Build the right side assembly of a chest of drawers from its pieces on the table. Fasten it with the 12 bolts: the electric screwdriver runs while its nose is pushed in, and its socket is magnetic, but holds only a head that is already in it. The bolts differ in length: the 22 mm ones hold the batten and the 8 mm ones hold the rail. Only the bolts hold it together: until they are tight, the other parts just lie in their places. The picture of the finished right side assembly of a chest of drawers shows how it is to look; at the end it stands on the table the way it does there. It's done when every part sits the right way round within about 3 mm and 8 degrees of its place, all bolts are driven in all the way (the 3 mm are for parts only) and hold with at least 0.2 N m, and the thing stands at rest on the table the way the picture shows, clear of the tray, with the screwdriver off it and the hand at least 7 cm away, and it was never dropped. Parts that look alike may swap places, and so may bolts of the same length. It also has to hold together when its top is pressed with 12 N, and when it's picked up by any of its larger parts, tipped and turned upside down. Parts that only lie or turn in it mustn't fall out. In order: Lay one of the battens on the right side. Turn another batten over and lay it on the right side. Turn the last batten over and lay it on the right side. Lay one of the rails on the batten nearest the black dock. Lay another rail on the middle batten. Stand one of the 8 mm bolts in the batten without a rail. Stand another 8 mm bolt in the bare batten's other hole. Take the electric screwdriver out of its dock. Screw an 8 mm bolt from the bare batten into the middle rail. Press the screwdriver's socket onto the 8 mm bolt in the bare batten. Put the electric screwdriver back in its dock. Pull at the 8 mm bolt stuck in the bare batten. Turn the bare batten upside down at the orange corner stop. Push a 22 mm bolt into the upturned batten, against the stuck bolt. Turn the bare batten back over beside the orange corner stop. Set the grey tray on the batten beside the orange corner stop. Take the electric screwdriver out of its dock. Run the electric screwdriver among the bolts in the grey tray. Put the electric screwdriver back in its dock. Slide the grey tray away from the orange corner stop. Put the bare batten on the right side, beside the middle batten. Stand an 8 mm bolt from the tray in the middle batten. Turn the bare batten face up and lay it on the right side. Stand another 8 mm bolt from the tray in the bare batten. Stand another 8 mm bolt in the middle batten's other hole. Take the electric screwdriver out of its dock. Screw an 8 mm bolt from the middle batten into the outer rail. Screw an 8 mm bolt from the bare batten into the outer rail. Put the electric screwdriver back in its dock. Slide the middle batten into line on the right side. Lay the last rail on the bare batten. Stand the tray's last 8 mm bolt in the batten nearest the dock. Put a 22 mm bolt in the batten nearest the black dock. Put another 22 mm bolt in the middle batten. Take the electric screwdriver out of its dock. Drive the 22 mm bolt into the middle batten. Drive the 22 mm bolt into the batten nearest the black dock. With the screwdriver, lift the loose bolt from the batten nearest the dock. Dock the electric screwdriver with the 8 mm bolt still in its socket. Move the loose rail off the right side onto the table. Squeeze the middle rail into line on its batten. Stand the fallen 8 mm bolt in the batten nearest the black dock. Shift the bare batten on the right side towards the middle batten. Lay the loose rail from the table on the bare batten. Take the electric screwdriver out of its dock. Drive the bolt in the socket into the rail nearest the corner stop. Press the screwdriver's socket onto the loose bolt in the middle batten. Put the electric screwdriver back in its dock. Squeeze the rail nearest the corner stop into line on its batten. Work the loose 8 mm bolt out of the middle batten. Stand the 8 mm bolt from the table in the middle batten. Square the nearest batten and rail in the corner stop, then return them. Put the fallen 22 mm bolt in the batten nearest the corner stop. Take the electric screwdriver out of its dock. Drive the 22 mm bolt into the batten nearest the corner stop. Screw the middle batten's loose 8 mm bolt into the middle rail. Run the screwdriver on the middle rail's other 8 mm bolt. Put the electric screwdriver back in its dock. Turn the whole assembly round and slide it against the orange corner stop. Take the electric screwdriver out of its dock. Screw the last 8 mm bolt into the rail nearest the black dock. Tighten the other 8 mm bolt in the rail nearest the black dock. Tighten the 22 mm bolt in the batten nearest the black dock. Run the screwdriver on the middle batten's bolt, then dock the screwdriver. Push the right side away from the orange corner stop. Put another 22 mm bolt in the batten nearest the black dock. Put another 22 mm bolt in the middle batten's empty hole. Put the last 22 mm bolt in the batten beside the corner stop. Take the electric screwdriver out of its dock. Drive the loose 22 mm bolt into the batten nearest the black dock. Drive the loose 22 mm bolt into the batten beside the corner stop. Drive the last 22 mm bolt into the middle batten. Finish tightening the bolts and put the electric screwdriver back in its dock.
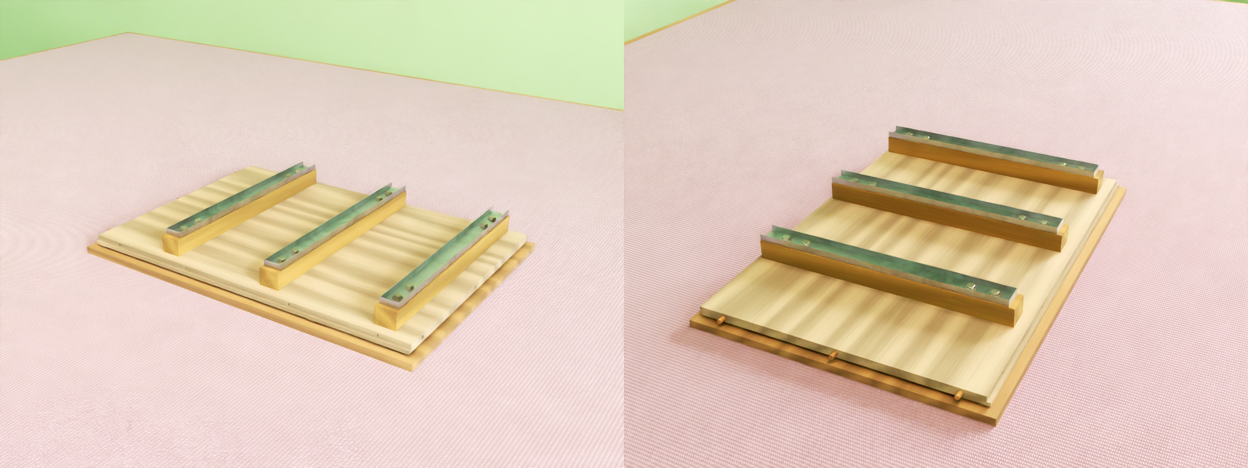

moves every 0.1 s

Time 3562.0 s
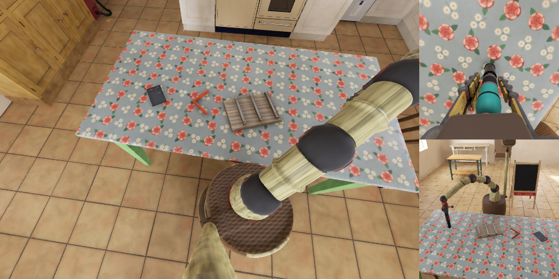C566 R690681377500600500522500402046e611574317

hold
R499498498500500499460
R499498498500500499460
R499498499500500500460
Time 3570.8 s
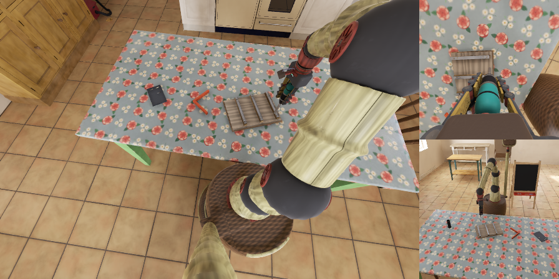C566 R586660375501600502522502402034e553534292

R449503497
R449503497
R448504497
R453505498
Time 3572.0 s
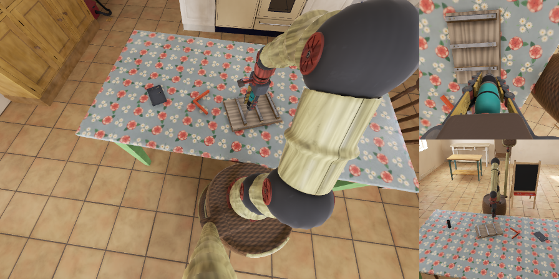C566 R551670374499600503522503402034e544535292

R500498499
hold
hold
hold
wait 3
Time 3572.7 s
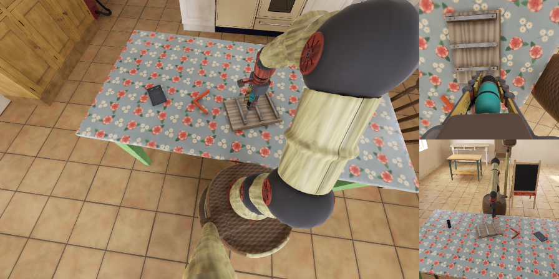C566 R551670374499600503522503402034e544535292

hold
hold
hold
hold
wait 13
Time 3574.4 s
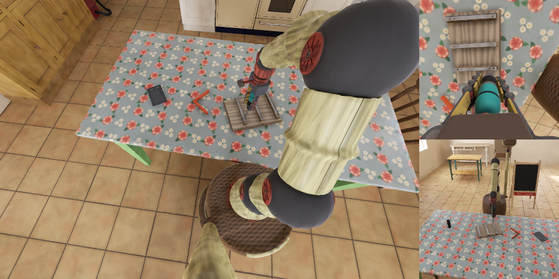C566 R551670374499600503522503402034e544535292

hold
hold
hold
hold
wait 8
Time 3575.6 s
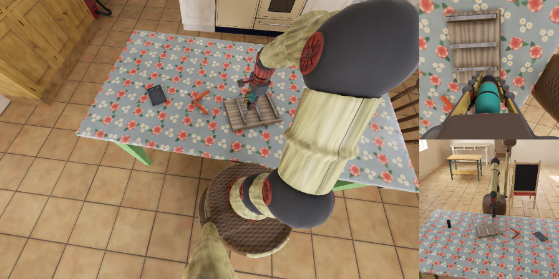C566 R551670374499600503522503402034e544535292

hold
hold
hold
hold
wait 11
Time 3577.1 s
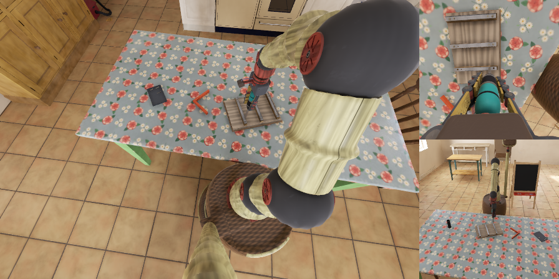C566 R551670374499600503522503402034e544535292

hold
hold
hold
hold
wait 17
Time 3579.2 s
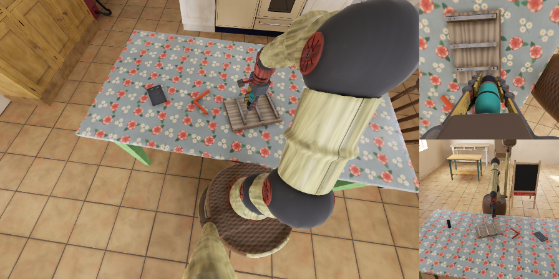C566 R551670374499600503522503402034e544535292

hold
hold
hold
hold
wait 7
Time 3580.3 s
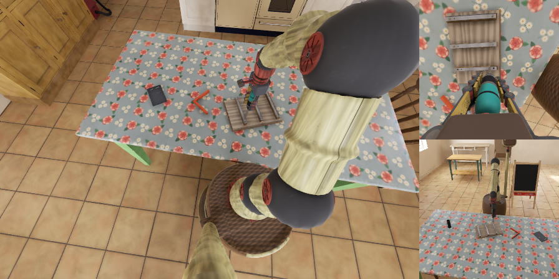C566 R551670374499600503522503402034e544535292

hold
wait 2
R500498499
R499499499
hold
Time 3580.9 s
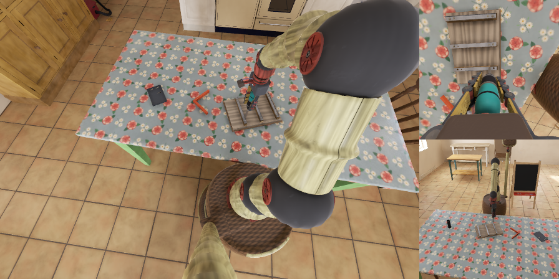C566 R551671374499600503522503402034e544535292

R499499498
R499500498
R499500498
hold
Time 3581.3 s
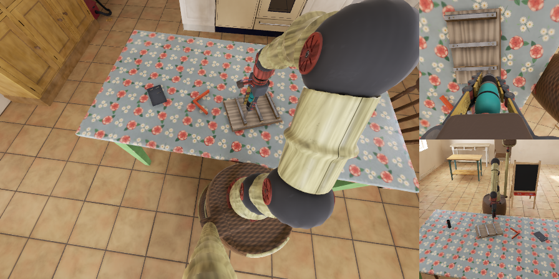C566 R551672374499600503522503402034e544535292

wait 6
R500498499
R499499499
R500500499
R500501499
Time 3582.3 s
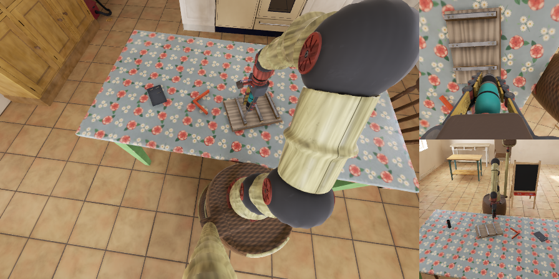C566 R551672374499600503522503402034e544535293

R500501499
R500500498
R500500498
R500501499
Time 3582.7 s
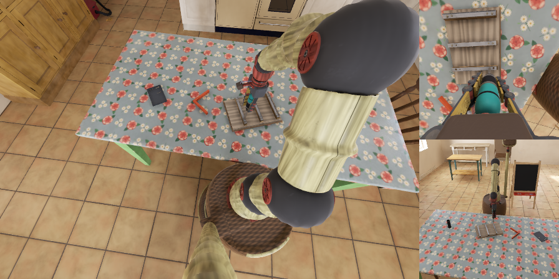C566 R551673373499600503522503402034e544535293

R500501500
R500497499
hold
hold
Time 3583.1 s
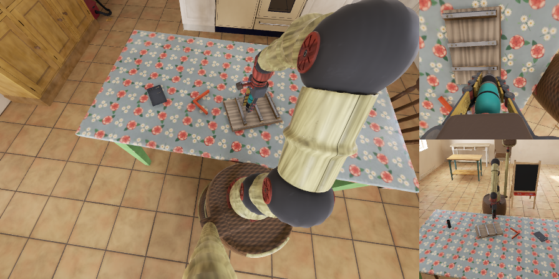C566 R551674373499600503522503403034e544535293

hold
hold
hold
hold
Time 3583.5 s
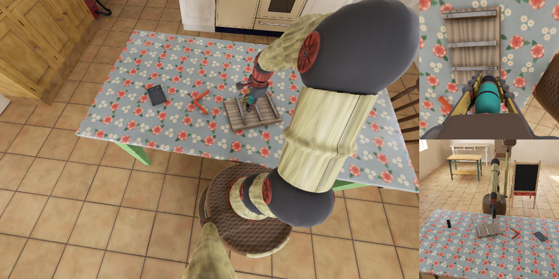C566 R551674373499600503522503402034e544535293

hold
hold
R500498499
hold
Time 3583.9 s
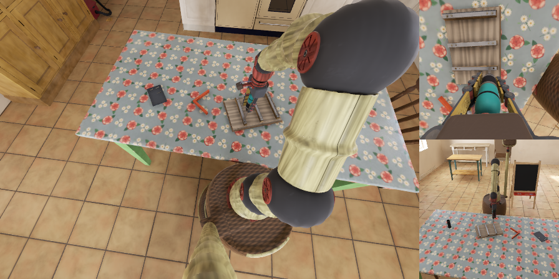C566 R551674373499600503522503402034e544535293

hold
hold
hold
hold
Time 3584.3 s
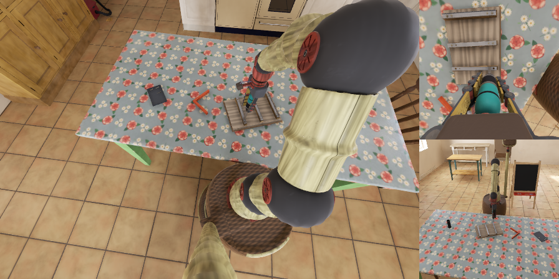C566 R551674373499600503522503402034e544536293

hold
hold
hold
hold
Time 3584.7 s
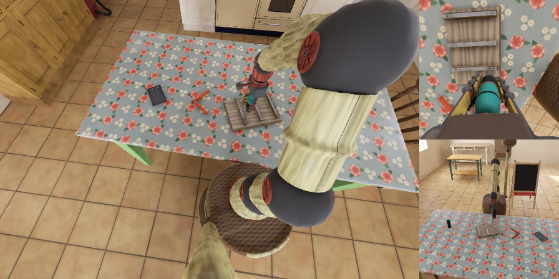C566 R551674373499600503522503402034e544536293

hold
hold
hold
hold
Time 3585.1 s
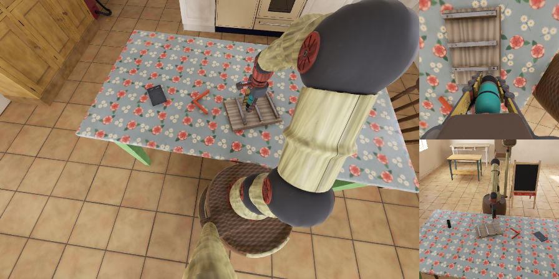C566 R551674373499600503522503402034e544536293

hold
hold
hold
hold
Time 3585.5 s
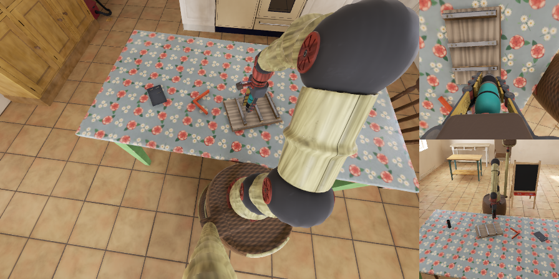C566 R551674373499600503522503402034e544536293

hold
hold
hold
hold
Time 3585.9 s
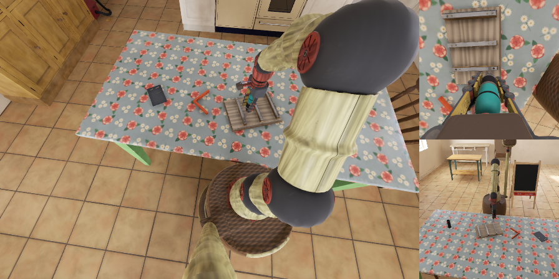C566 R551674373499600503522503402034e544536293

hold
hold
hold
hold
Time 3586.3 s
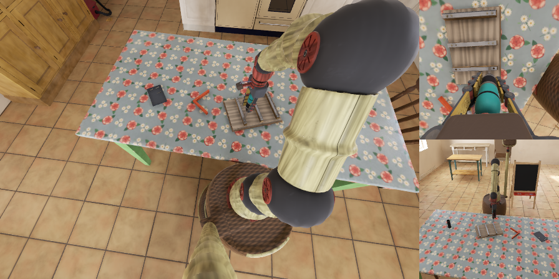C566 R551674373499600503522503402034e544536293

hold
hold
hold
hold
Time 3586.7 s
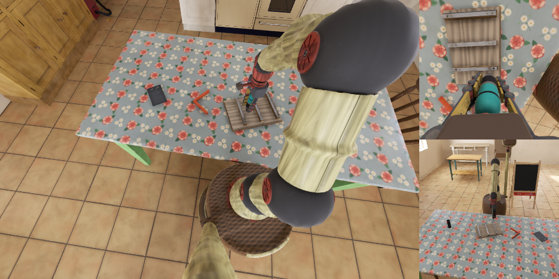C566 R551674373499600503522503402034e544536293

hold
hold
hold
hold
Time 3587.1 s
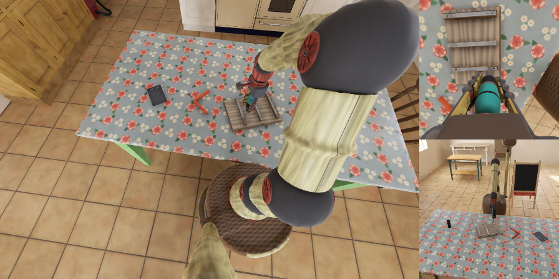C566 R551674373499600503522503402034e544536293

hold
hold
hold
hold
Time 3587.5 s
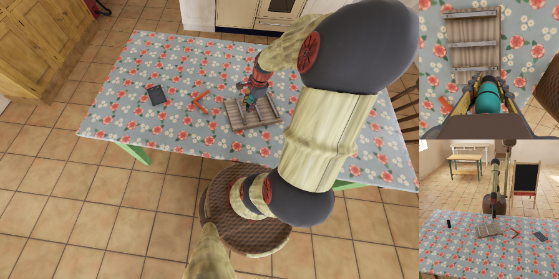C566 R551674373499600503522503402034e544536293

hold
hold
hold
hold
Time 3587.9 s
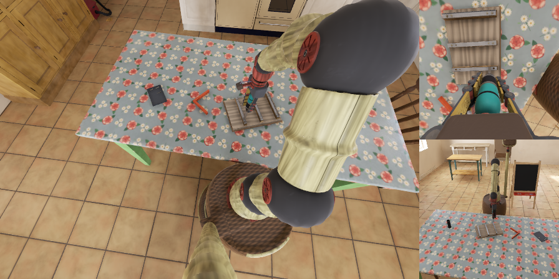C566 R551674373499600503522503402034e544536293

hold
hold
hold
hold
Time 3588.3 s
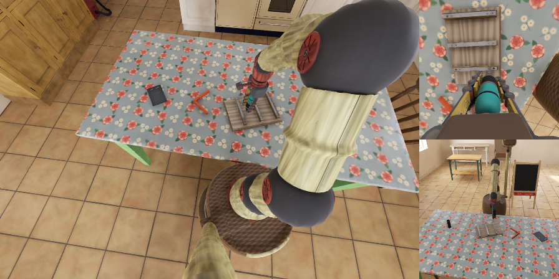C566 R551674373499600503522503402034e544536293

hold
hold
hold
hold
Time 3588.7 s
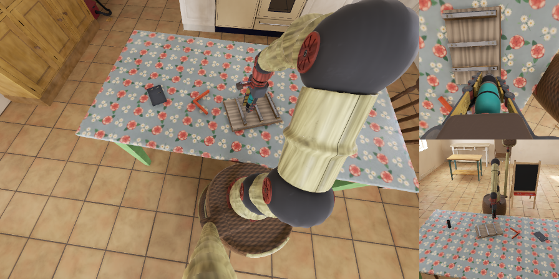C566 R551674373499600503522503402034e544536293

hold
hold
hold
hold
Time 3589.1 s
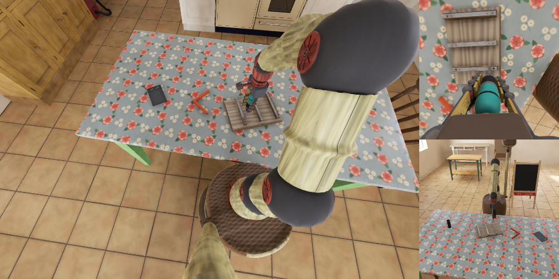C566 R551674373499600503522503402034e544536293

hold
hold
hold
hold
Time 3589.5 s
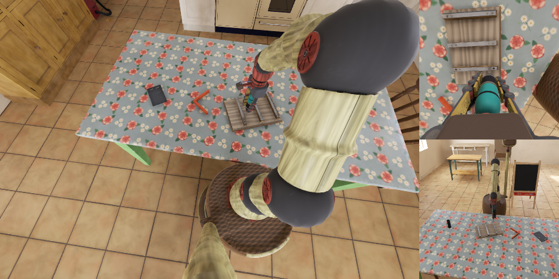C566 R551674373499600503522503402034e544536293

hold
hold
hold
hold
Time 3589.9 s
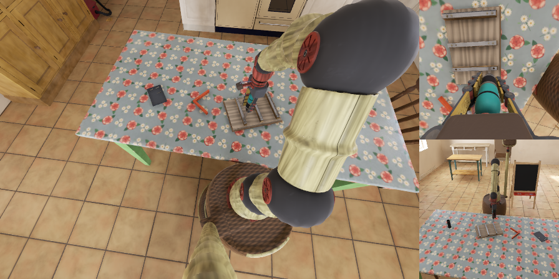C566 R551674373499600503522503402034e544536293

hold
hold
hold
hold
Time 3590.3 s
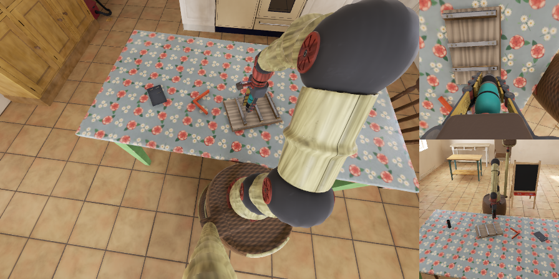C566 R551674373499600503522503402034e544536293

hold
hold
hold
hold
